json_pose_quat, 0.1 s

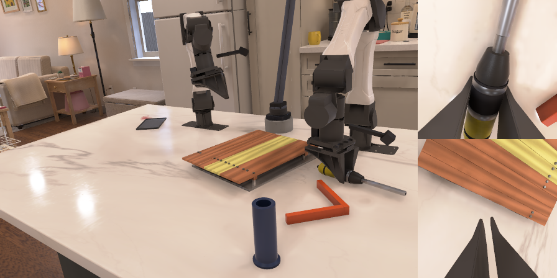R 220 -65 175, 26 36 -90, 84 38 39, 8. L 304 337 13, 0 -1 -100, 97 -25 0, 31. Camera 1110 585 411, -73 -60 -32, -61 79 -10
{"right": {"position": [0.220, -0.065, 0.175], "rotation": [0.017, 0.507, 0.832, 0.224], "gripper": 0.008}, "left": {"position": [0.304, 0.337, 0.013], "rotation": [0.004, 0.791, 0.611, -0.003], "gripper": 0.031}}

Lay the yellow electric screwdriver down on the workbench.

{"left": {"gripper": 0.026}}
